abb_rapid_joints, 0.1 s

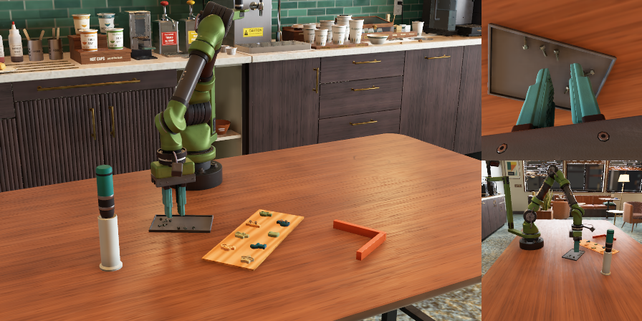R joints 35 28 -47 123 -135 -49 -42, 86 -333 45, 1 0 -100, -75 -66 -1, 21. Camera 664 -1599 605, -29 91 -30, 95 31 0
MoveAbsJ [35.5,28.4,-46.9,122.6,-135.2,-48.8,-42.5], vmax, fine, tool0;
g_MoveTo 21.1;

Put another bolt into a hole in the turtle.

MoveAbsJ [35.6,28.6,-46.7,122.7,-135.1,-48.4,-42.7], vmax, fine, tool0;
g_MoveTo 8.1;
